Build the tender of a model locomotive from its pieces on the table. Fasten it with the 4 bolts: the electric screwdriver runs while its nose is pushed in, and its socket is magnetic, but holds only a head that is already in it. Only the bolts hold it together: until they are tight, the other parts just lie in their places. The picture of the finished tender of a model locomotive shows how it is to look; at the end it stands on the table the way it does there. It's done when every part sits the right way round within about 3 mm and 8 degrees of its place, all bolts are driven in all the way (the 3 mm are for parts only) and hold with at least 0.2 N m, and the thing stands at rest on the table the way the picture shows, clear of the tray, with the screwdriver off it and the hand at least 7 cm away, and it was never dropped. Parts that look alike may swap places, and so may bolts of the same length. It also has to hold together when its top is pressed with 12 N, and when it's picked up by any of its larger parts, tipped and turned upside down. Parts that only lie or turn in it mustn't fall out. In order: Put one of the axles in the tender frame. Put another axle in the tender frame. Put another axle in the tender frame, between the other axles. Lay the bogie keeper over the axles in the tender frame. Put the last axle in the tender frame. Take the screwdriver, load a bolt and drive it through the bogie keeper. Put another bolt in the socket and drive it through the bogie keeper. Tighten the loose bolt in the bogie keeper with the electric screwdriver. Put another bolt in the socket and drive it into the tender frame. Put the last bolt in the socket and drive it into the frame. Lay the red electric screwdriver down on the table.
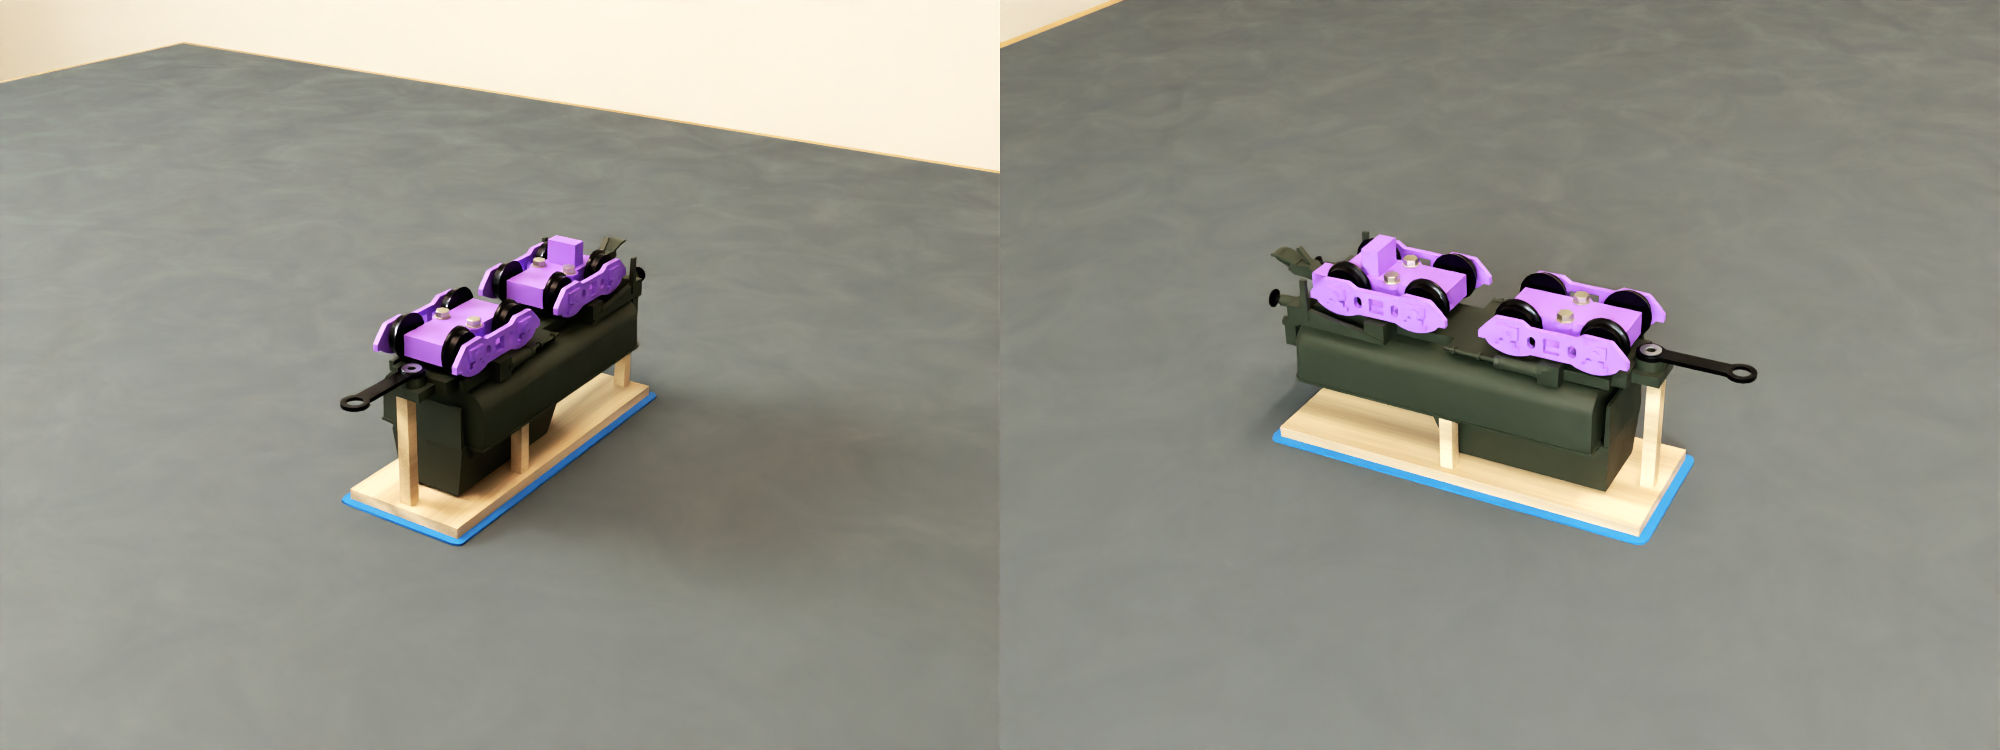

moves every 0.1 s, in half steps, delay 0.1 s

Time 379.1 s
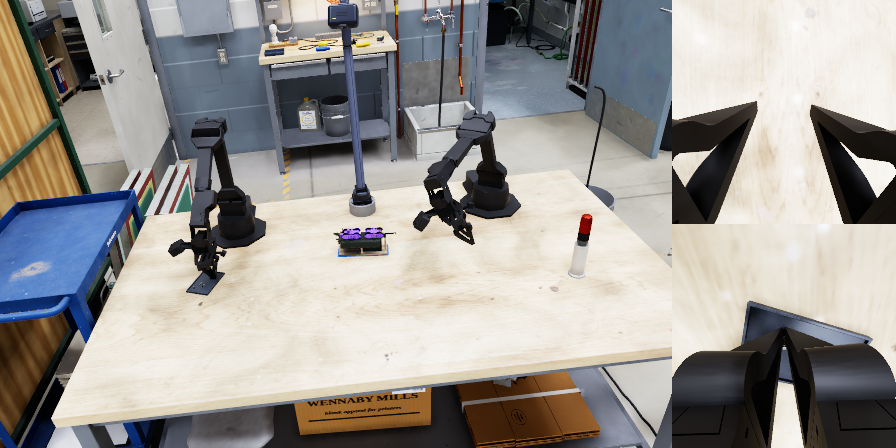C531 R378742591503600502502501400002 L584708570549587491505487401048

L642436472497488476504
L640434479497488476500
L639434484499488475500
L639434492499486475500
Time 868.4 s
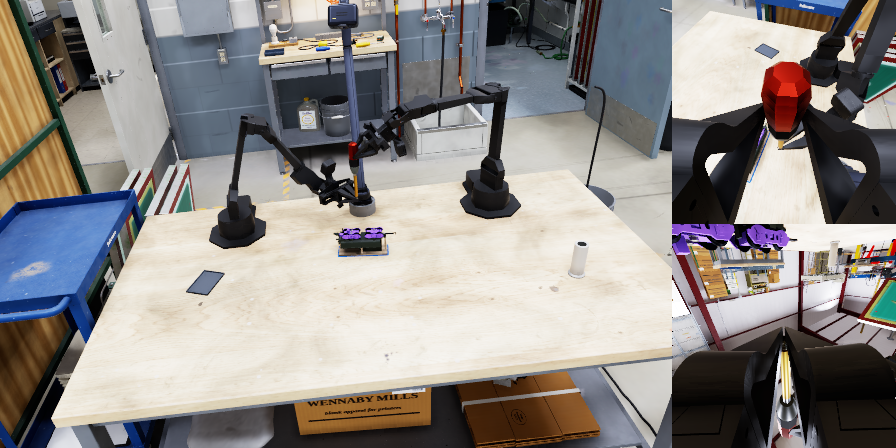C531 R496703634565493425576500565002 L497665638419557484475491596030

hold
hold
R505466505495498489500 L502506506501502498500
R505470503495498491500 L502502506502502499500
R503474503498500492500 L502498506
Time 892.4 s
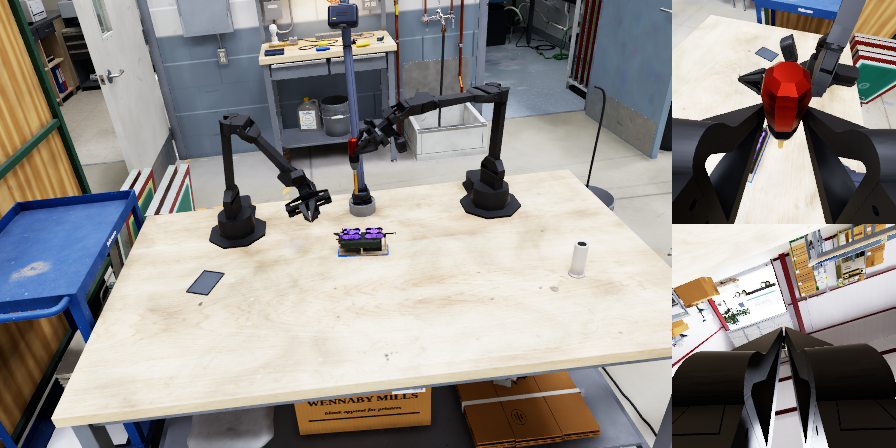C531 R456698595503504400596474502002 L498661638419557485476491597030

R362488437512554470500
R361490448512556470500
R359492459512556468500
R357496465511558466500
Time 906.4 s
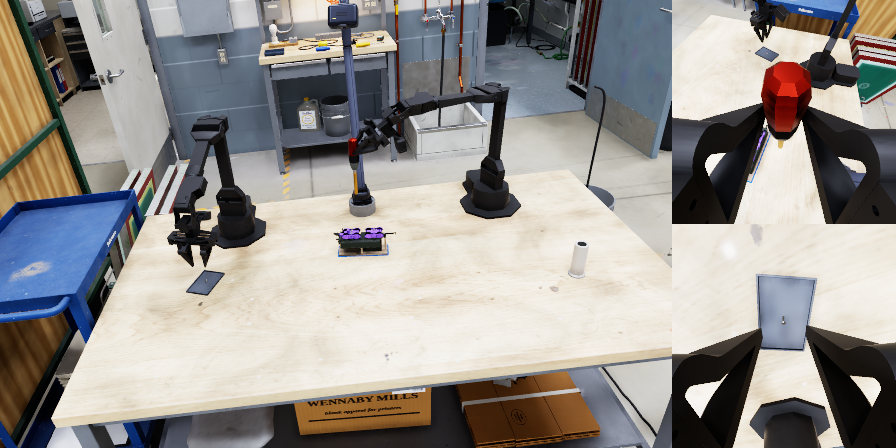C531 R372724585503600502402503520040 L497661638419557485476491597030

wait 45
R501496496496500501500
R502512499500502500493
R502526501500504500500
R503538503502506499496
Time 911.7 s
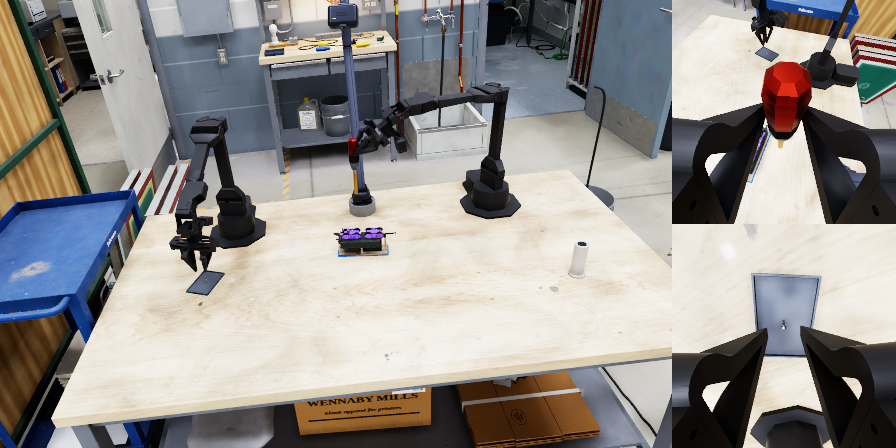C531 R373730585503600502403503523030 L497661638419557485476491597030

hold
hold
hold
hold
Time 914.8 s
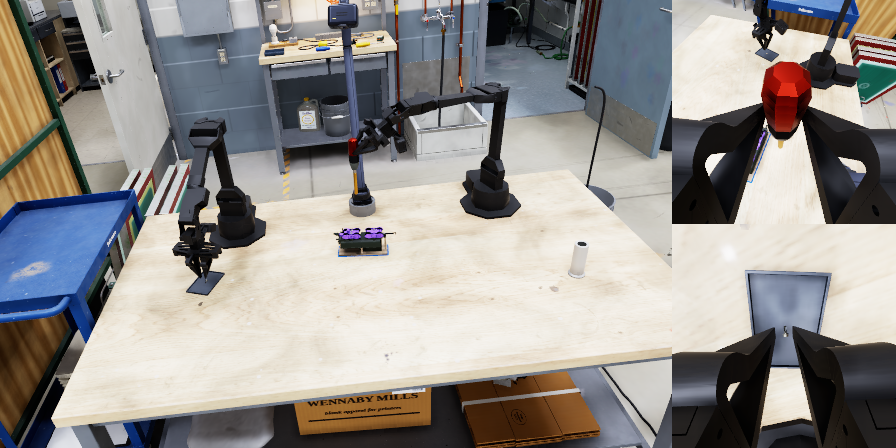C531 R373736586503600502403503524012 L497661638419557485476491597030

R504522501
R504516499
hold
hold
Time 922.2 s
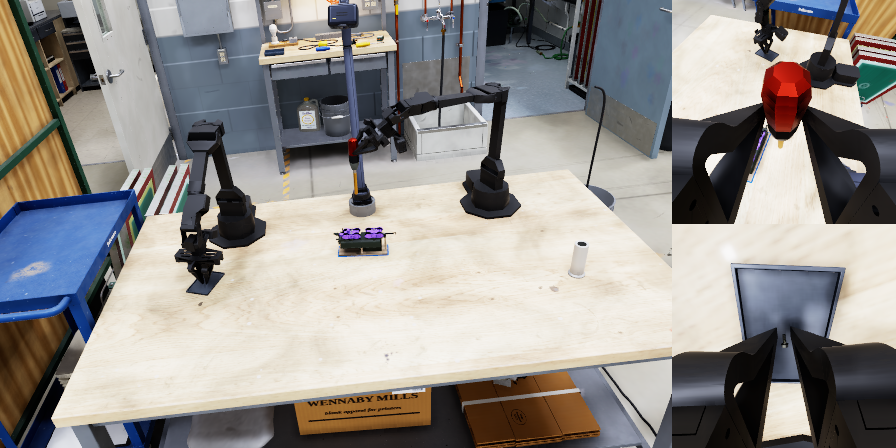C531 R373742586503600502403502524011 L497661638419557485476491597030

hold
R498506499500500500496
R494506500500500500497
hold
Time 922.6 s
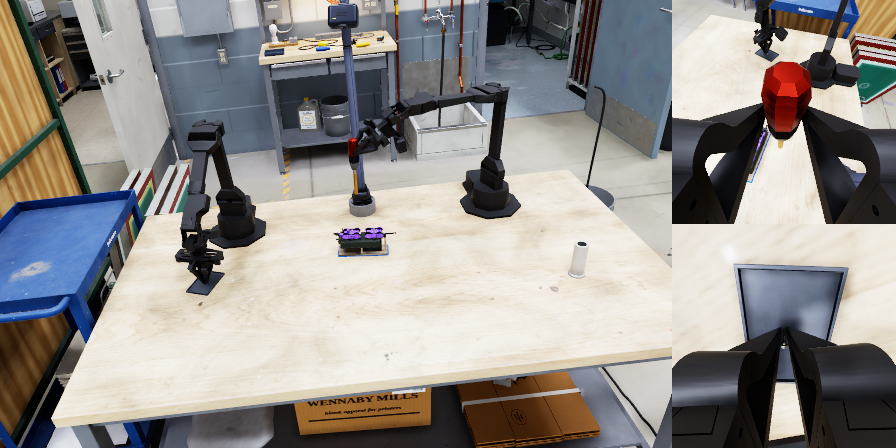C531 R373742586503600502403503524002 L497661638419557485476491597030

hold
hold
R494506502500500500497
hold
hold
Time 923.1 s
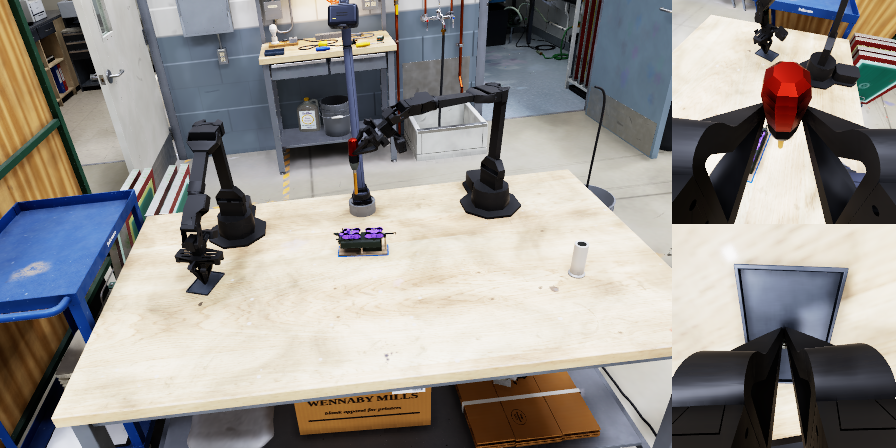C531 R373742586504600502403503524002 L497661638419557485476491597030

R496506501501502502504
hold
hold
hold
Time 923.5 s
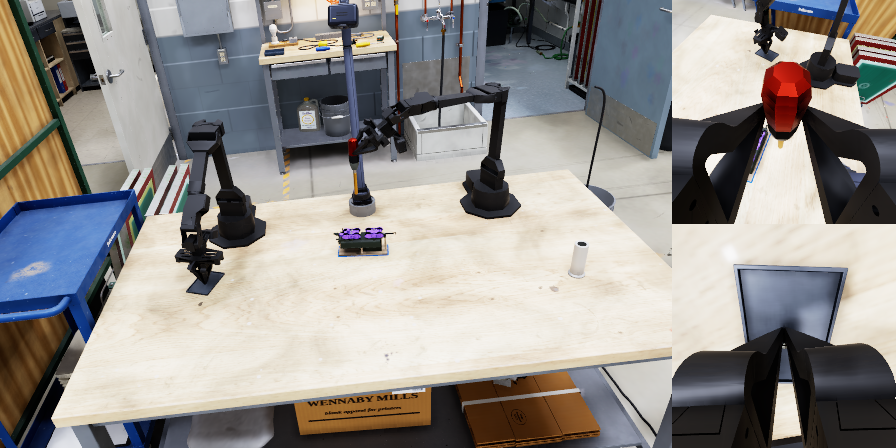C531 R373742586504600501403503524002 L497661638419557485476491597030

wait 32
R496506501500500500500
hold
hold
hold
hold
hold
hold
hold
hold
hold
hold
R495494495498500501500
R493476490494500502500
R496458487492496502500
R501440487492492502500
R512430484492480508500
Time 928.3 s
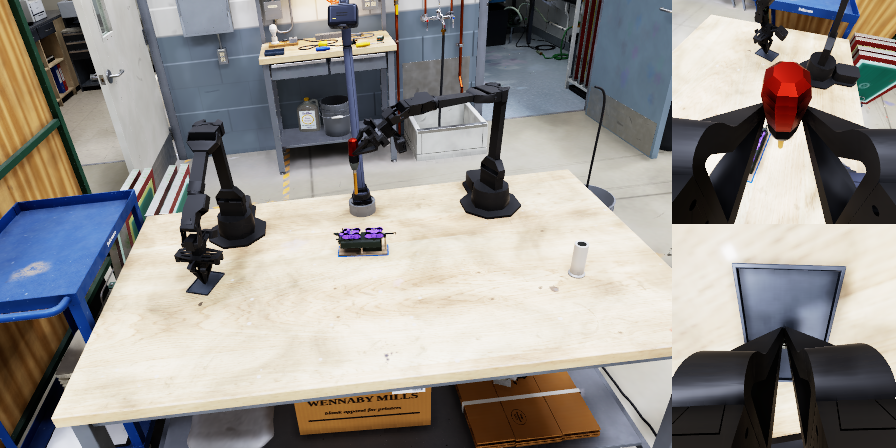C531 R373741586504600502403503524002 L497661638419557485476491597030

R525432487496462514500
R542452494502438522500
R555472503509416531500
R566486504510400537500
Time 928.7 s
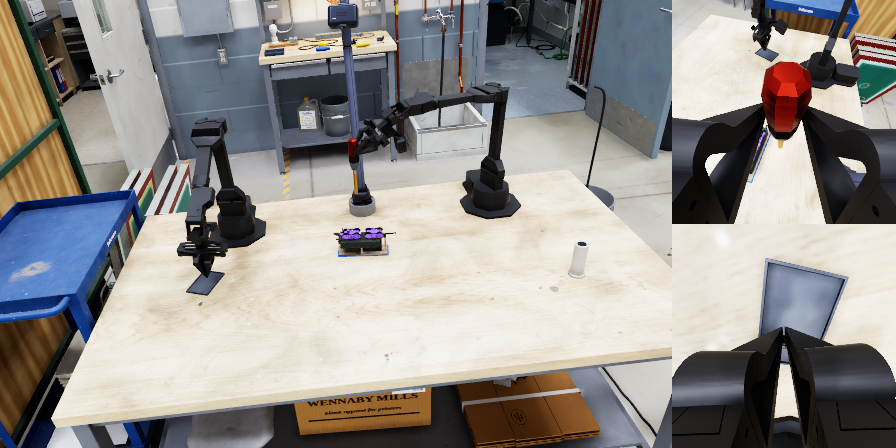C531 R377735587496600505400496503002 L497661638419557485476491597030

R573490500510390543500
R576490497509384545500
R581486494507382548500
R587482492505380548500
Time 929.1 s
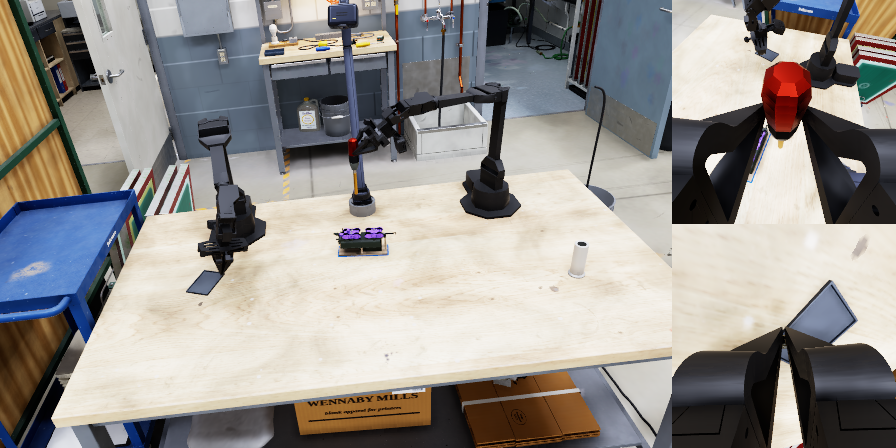C531 R387734587472596501418476447002 L497661638419557485476491597030

R595478490504380551500
R603474490500380552500
R611472489496382551500
R621468493491384550500
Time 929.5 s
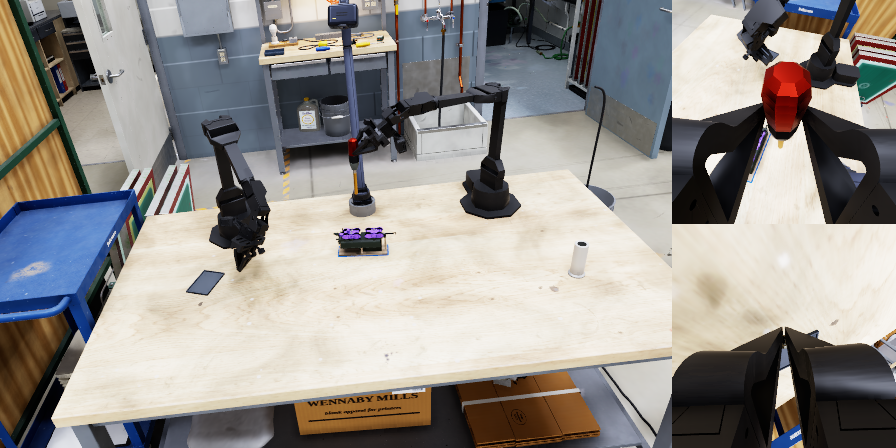C531 R402730585454586477474463411002 L497661638419557485476491597030

R628466497489386549500
R635462506486392547500
R639460515484396546500
R640460525481402543500
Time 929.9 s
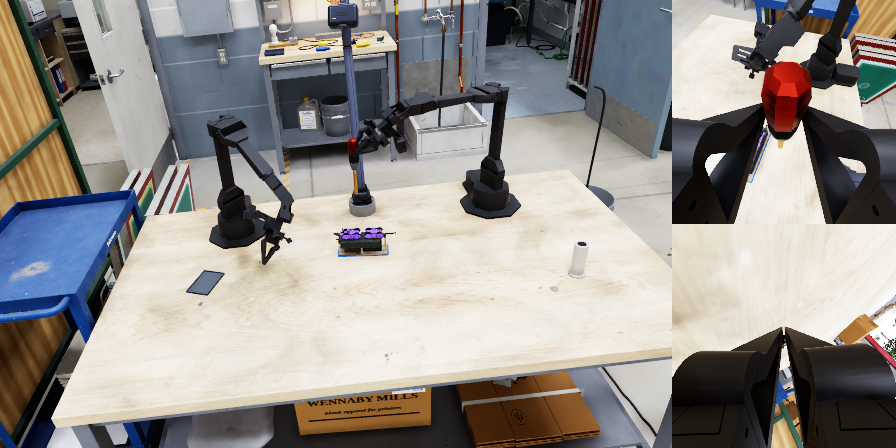C531 R421725585458572445538459417002 L497661638419557485476491597030

R640462533478408539500
R637462542475412536500
R633462552474416532500
R628460562473420530500
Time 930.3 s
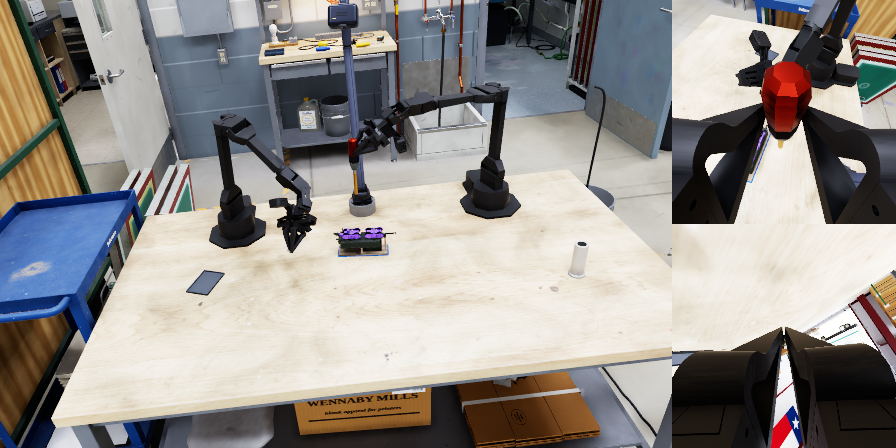C531 R443720590478557421580464452002 L497661638419557485476491597030

R622460572473424528500
R616460581472426527500
R612462589472430525500
R606462597471432521500
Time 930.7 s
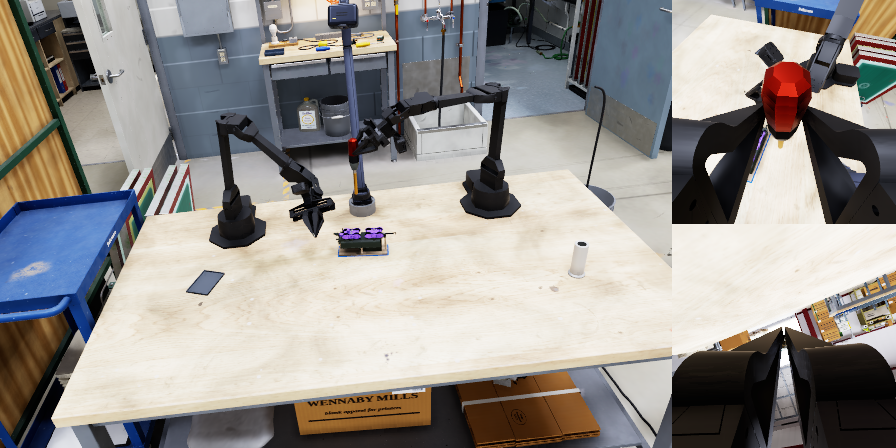C531 R461714601506544411596473493002 L497661638419557485476491597030

R600462605470434519500
R594462613469434517500
R590464620469436515500
R584468620468440513500
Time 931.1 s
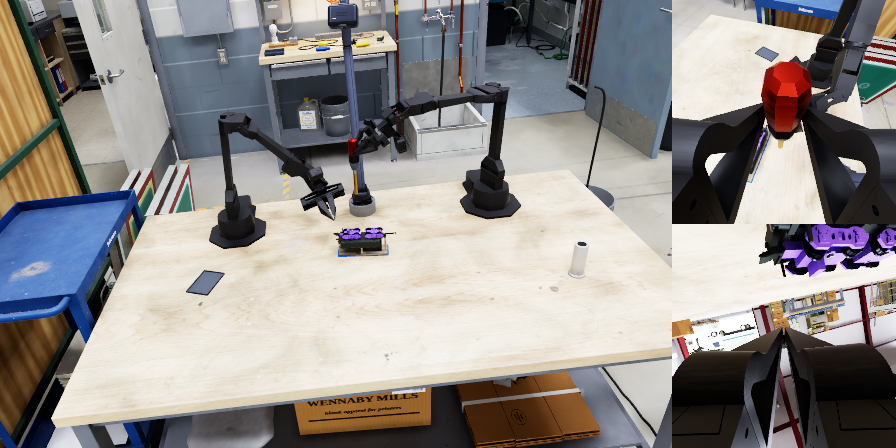C531 R478708619537531413593486535002 L497661638419557485476491597030

R576472616470444511500
R571476598475452507500
R567480577480460502500
R560484543487472499500
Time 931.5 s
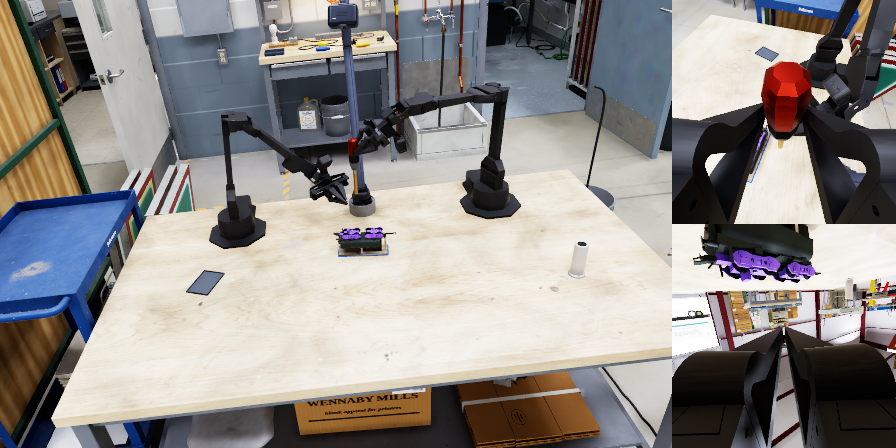C531 R488705633556523421582496557002 L497661638419557485476491597030

R550488515
R538492495497492497500
R527494486
R517492487
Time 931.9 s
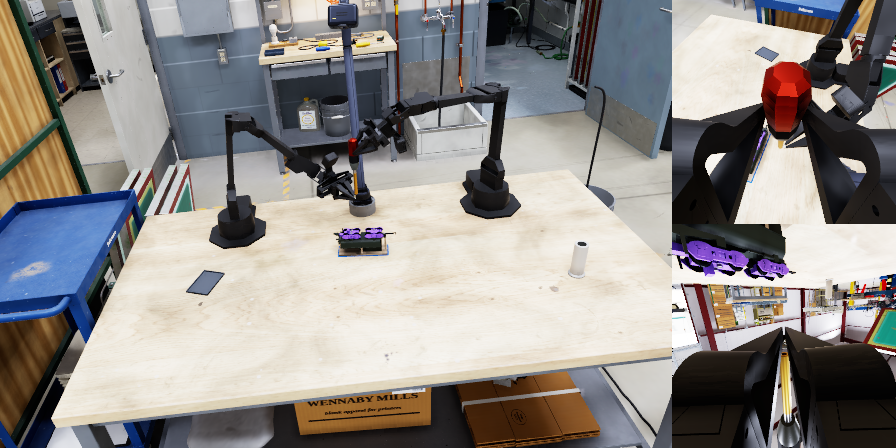C531 R495705636563520425576499565002 L497661638419557485476491597030

R508488492
hold
hold
hold
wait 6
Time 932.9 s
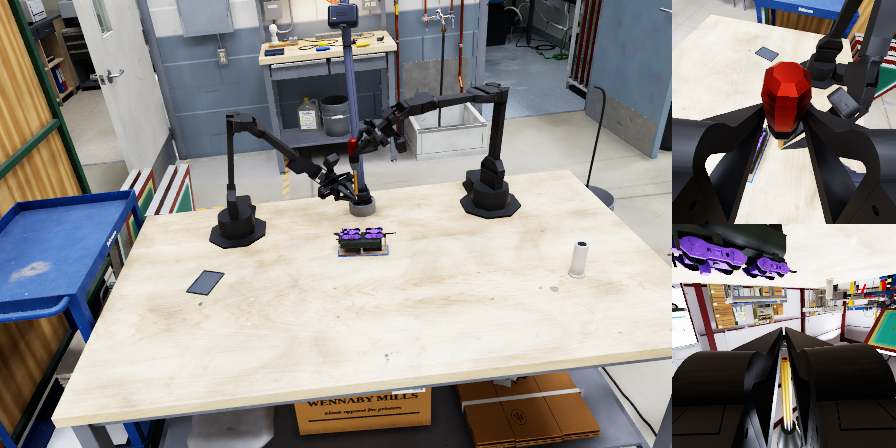C531 R495705635564520425576499565002 L497661638419557485476491597030

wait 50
R504488499499500496500
hold
hold
hold
hold
hold
R502488499
hold
hold
hold
hold
hold
hold
hold
hold
hold
hold
hold
hold
hold
hold
hold
hold
hold
hold
hold
hold
hold
hold
hold
hold
hold
hold
hold
hold
hold
hold
L504472501
L505474503
L505476503
L505480505
L508482506
L508480506
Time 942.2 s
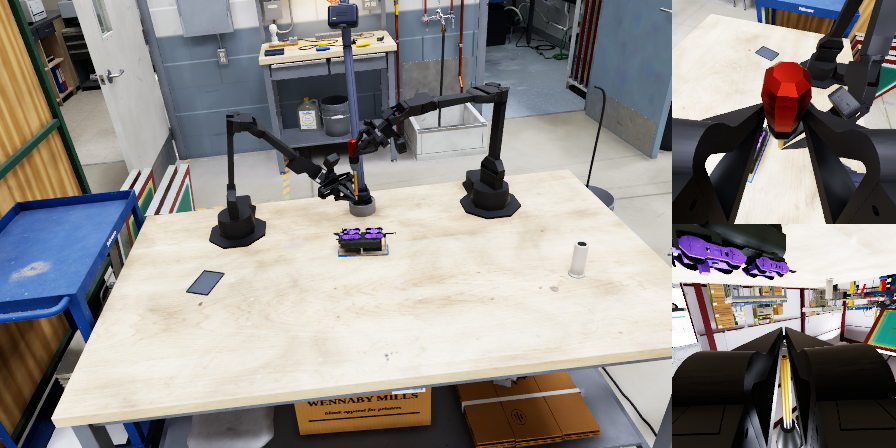C531 R495705635564520425576499565002 L497662637419557484475491596030

L506478507
L506476507
L506474507
L506474507
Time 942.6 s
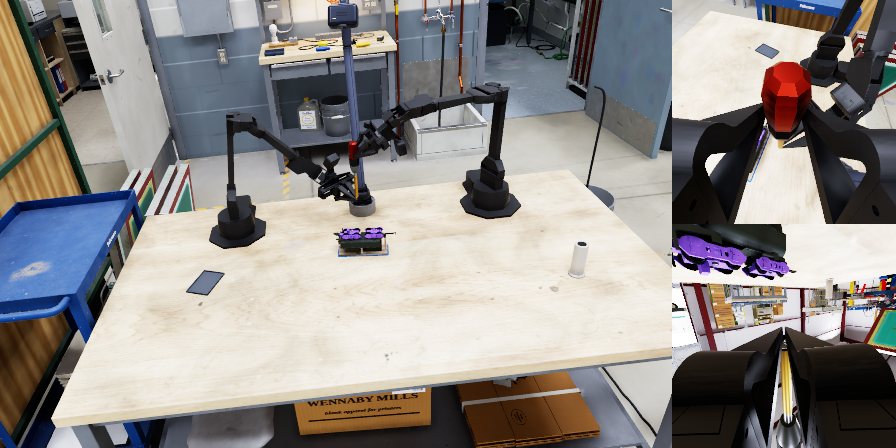C531 R495705635564520425576499565002 L497664637420557484475491596030

R502486501 L507472509
R502484501 L507474509
R504480501498498494500 L507478509497500505500
R507478502496498493500 L506484507
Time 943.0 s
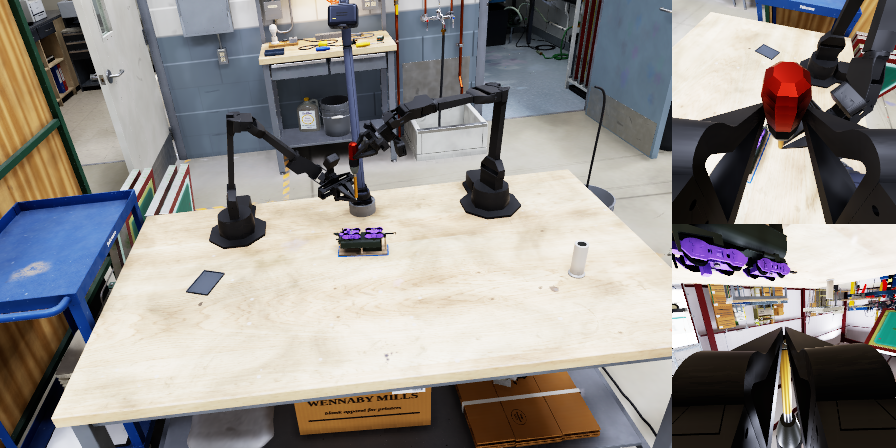C531 R495705635563520425577499564002 L497664637419557484475491596030

R507476502 L506488507499500502500
R507474502 L506490507498502501500
hold
hold
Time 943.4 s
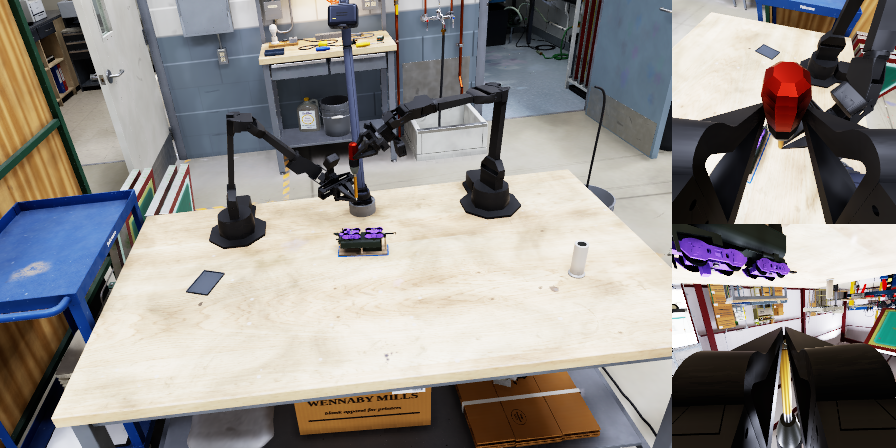C531 R495705635563520425576499565002 L497665637419557484475491596030

hold
hold
L505488505
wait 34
R506474500496498493500
hold
hold
hold
hold
hold
hold
hold
hold
L505486503499500502500
R506474500 L506482500497500503500
R506472500 L506480500
L504480501499500504500
R508472500 L505480503
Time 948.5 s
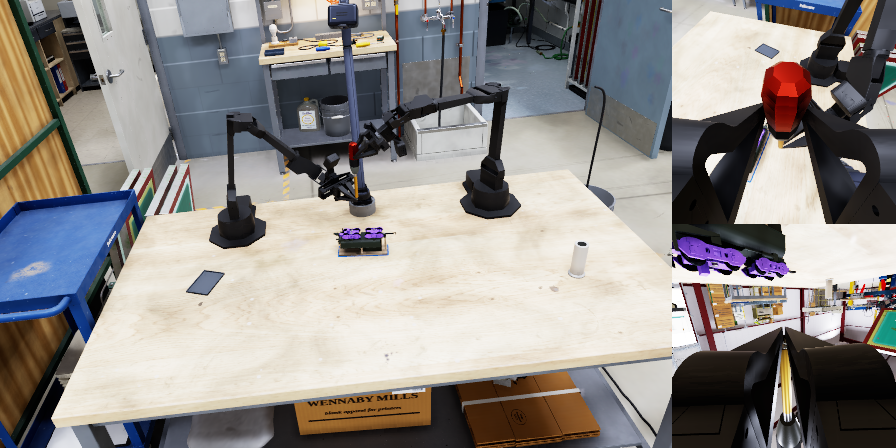C531 R495705635564520426576499565002 L497665638419557484475492596030

R508472498 L503480503
L504478505
hold
R508470498496498493500
L502480508
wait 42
R506472498 L504482505
R506474500496498493500 L505482503499500502500
L506482500
L507482502
R506474498 L505482503
R505474496
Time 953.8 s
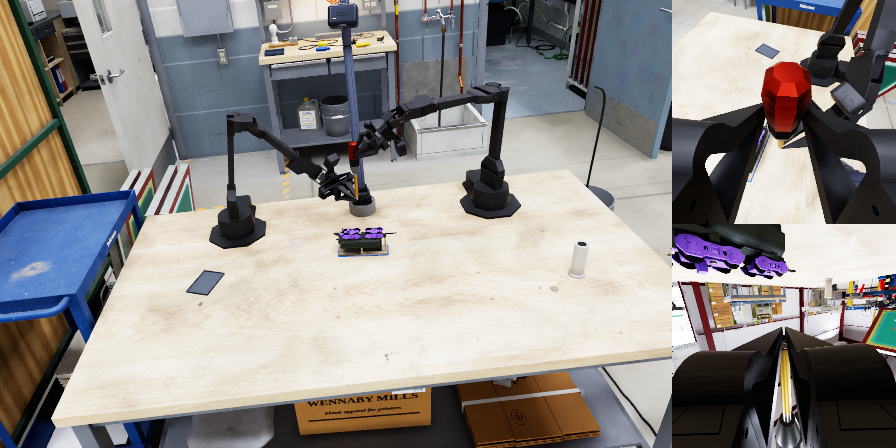C531 R496705635564519426576500565002 L498664638420557484475492596030

R505472496 L504482505
hold
R504472499496500493500 L504482507
hold
R503472497 L502482508501502504500
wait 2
L504482505501500504500
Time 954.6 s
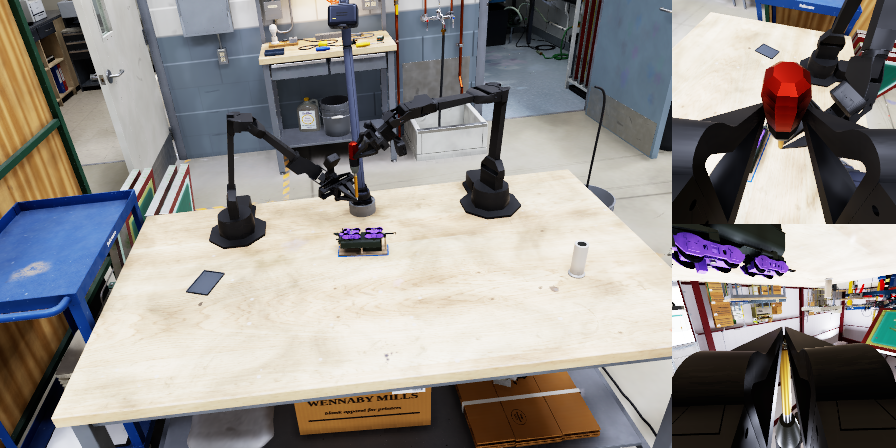C531 R496705635564519426576500565002 L497664638420557484475492597030

hold
hold
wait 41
R506470498495498491500 L503488503501500502500
R506468500493498491500 L504492501498500501500
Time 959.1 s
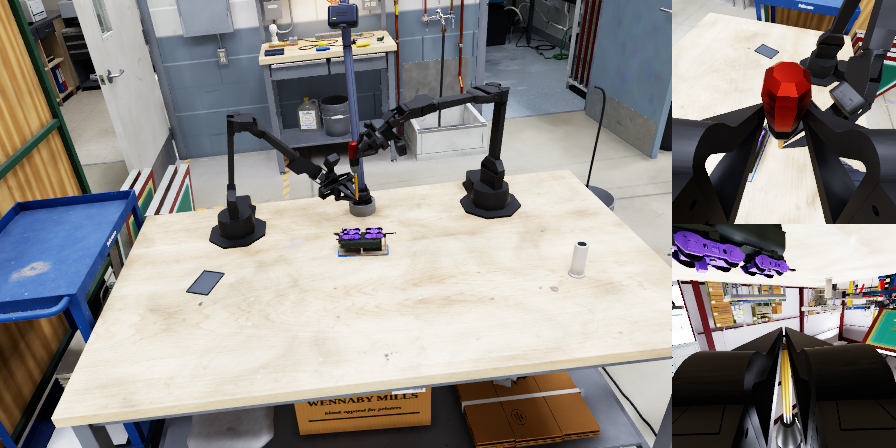C531 R496704635564519426576500565002 L497664638419557484476492597030

R509464502493496491500 L504496501498500499500
R509464502493496491500 L504496501
R509460502491496490500 L504498501
R509454502488496489500 L505502503499502498500
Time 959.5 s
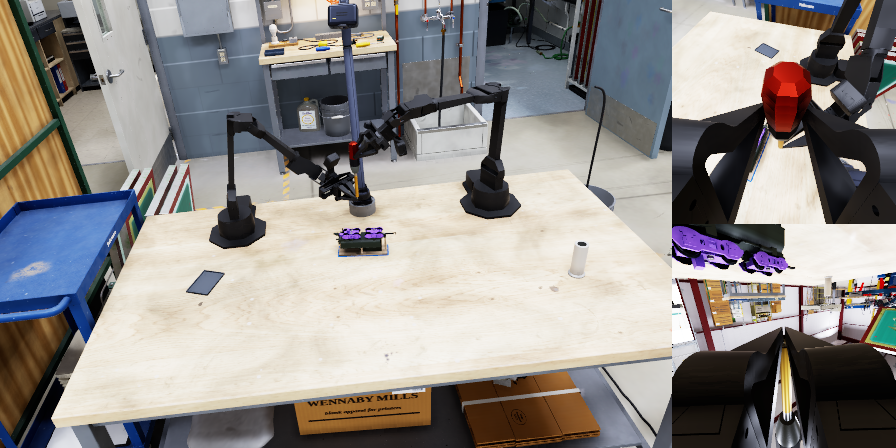C531 R496704635565518426575500566002 L498664638420557484475492597030

R509454502 L504502505
R509456502 L504502507
R509458502491496490500
L502504508
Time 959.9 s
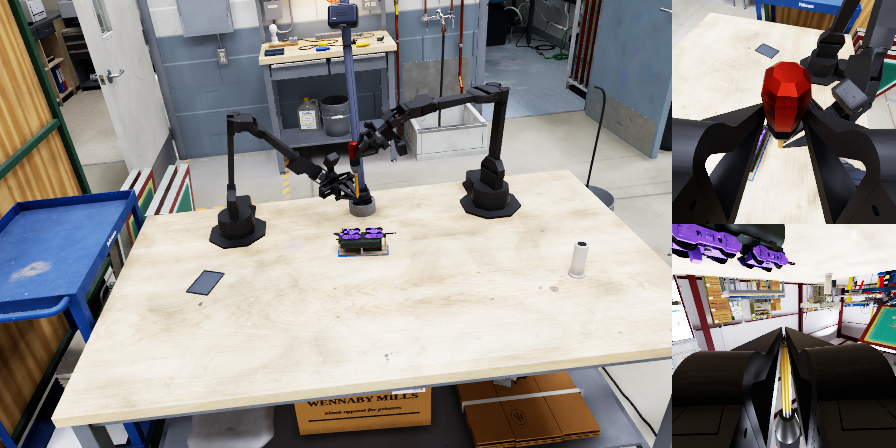C531 R496703635565516426575501566002 L498664638420557484476493597030

R509458502491496490504
R507460502
R507464502493498491500 L500504508504502499500
R504470501496500493500 L500500508504502501500
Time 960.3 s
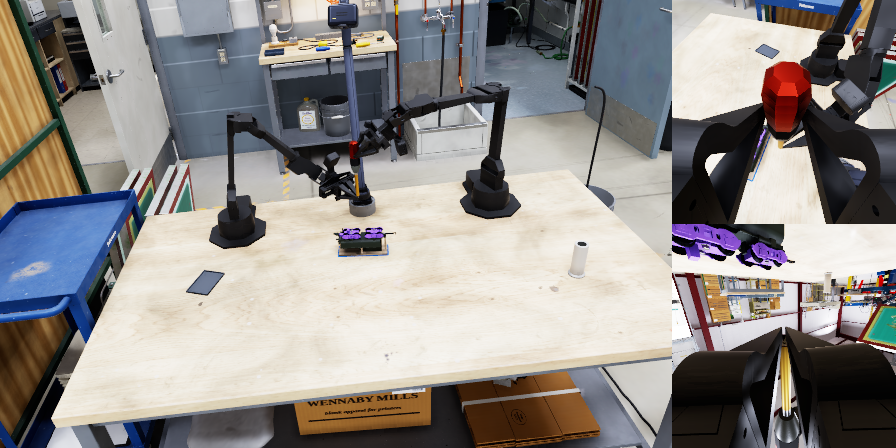C531 R496703635566515426575501566003 L498664638420557484476493597030

R502474501498500492500 L498498509
R502478499500502494500 L498494509505500503500
R501478498
hold
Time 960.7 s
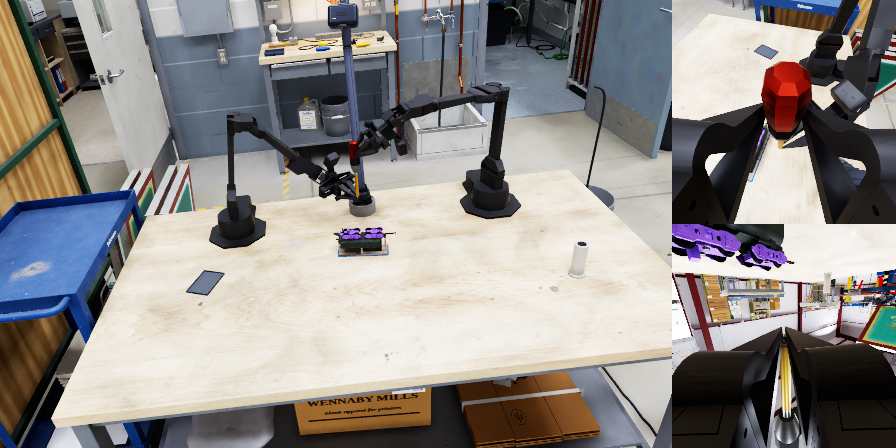C531 R496703635565516426575501566002 L498664638419557485476493597030

hold
hold
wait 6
R503476497498500494514
hold
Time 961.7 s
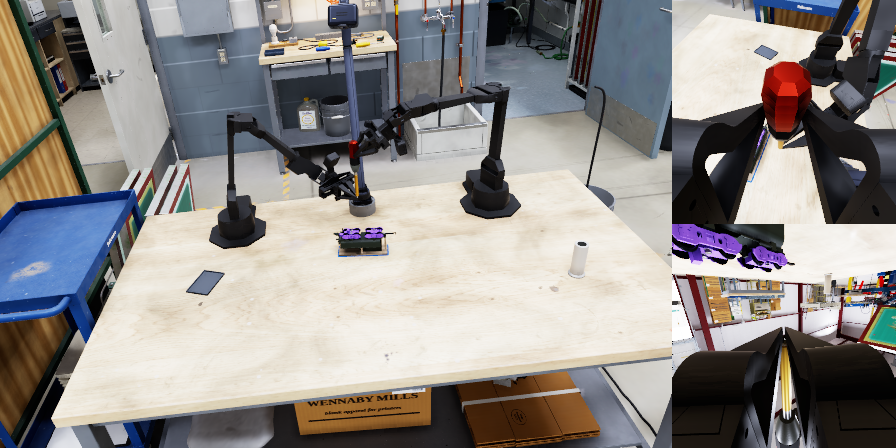C531 R496703635565516426575501566002 L498663638419557485476493597030

hold
hold
L501486504501500504500
R502478499 L501474504497500505500
R502482499 L502462501498500507500
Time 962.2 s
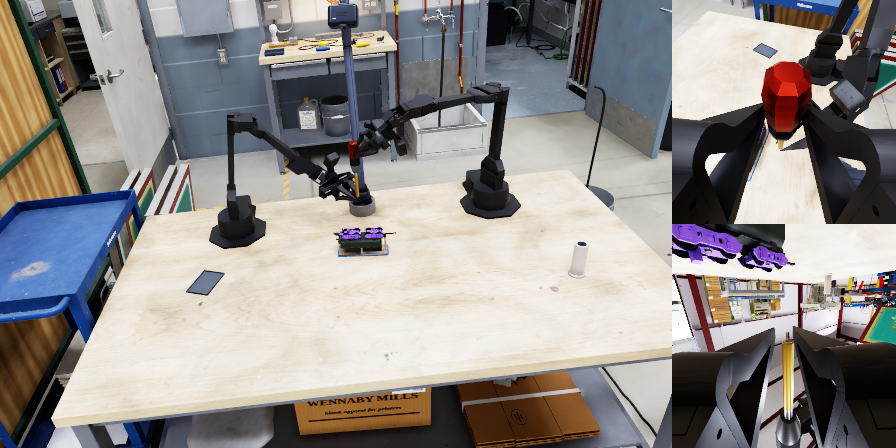C531 R496703635565516426575501566016 L498664639419557485476492597030

R500484500500500494500 L504448501496500509500
R500486500 L502440501
L502440501
L502444501
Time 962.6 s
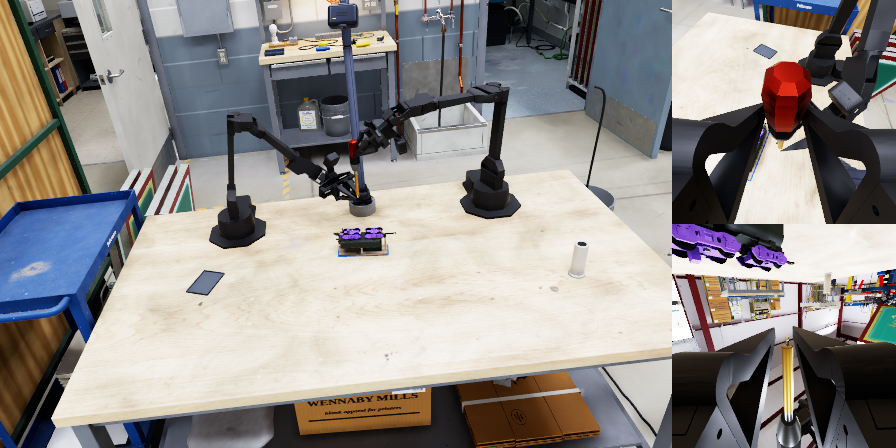C531 R496703635565516426575500566016 L498662639419557485477492597030

L504450501
L504454501
hold
hold
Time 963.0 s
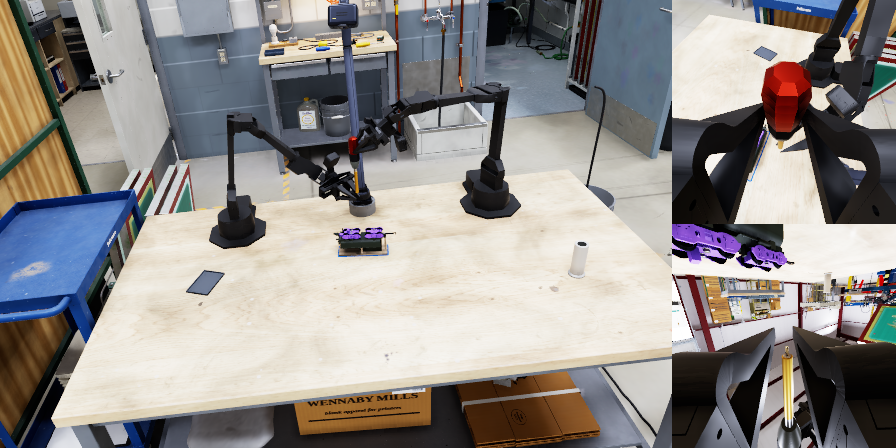C531 R496703635565516426575500566016 L498660639419557485477492597030

hold
hold
hold
hold
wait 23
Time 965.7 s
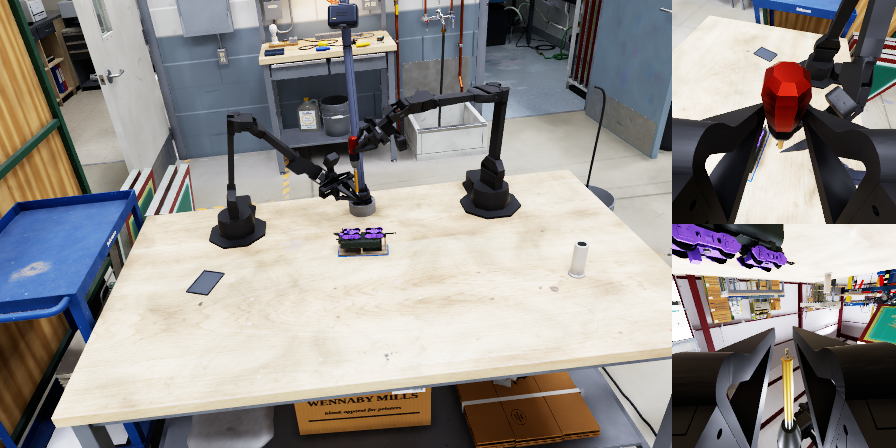C531 R496703635565516426575500566016 L498660639419557485477492597030

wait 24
R498488499 L502466501
R494492493499504496500 L499470502497500505500
R487492483501510496500 L496466501
R478484467506520490500 L497456497
R466478445513530486500 L501452489500498506500
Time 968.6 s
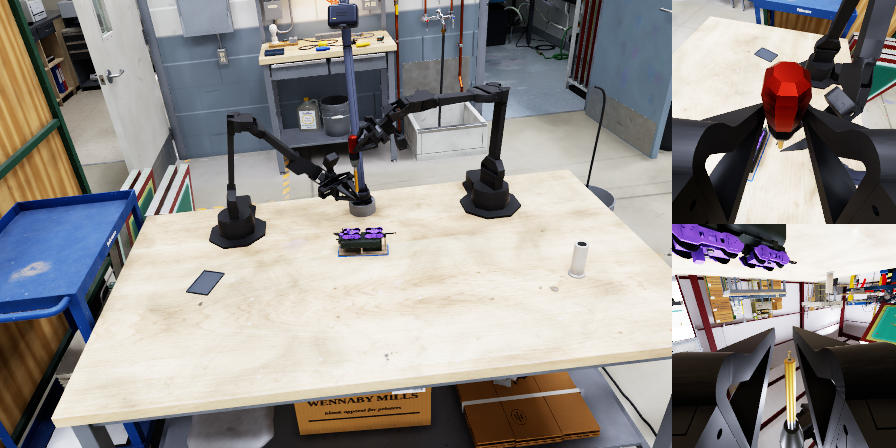C531 R495703634564516424576500564016 L498659639419557485476492597030

R449472421519544480500 L504454476498494507500
R435470402525554476500 L511466459498488507500
R418468392528562475500 L522488446496484507500
R407472391532568474500 L535508432494480508500
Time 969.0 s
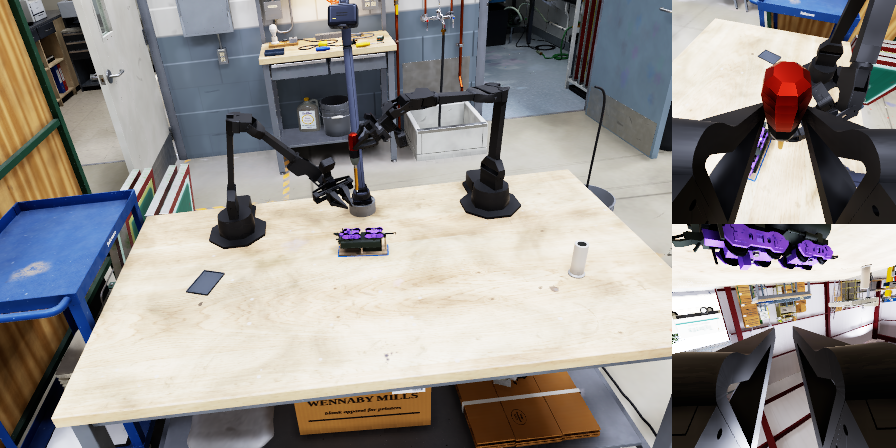C531 R487704622546521414589491545016 L498656636420557483474492596030

R396476396534572474500 L547528422494476508500
R388480405537576471500 L556532420493476510500
R379484416539580468500 L560526425493476510500
R372490428542584465500 L557522436493478510500
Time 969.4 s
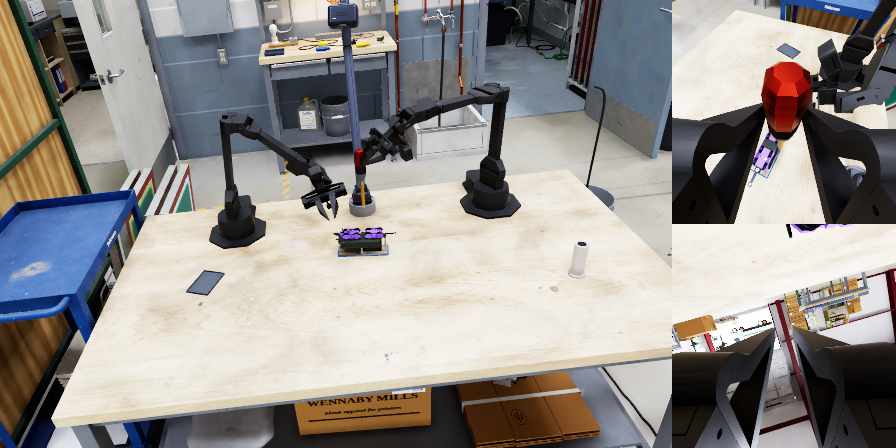C531 R471705607514536408597478506016 L503667624423557473463493593030

R366496444545588462500 L544524450494482508500
R366500461550592457500 L531522464496488507500
R374500480553596452500 L519512478495492505500
R386498495556598447500 L511502487
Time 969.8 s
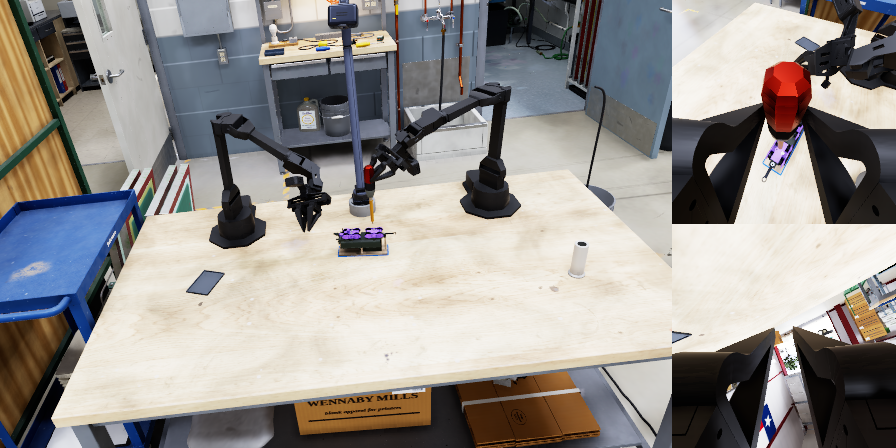C531 R450709598479559422584469455016 L509676616425557466455494589030

R406492512556598441500
R428484524557596436500
R455472531555594430500
R476460532552588427500
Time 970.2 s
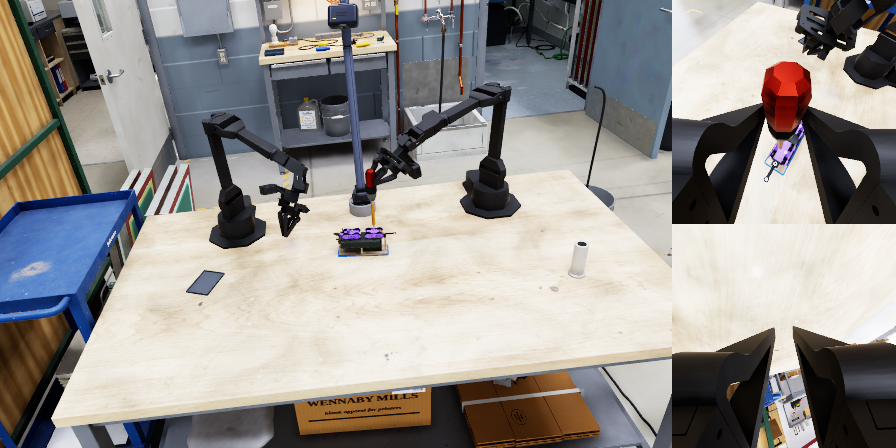C531 R434712601468589467532477408016 L510678615426557465454494589030

R497446528546578427500
R510438520535564434500
R514438513524548445500
R514448506516532460500
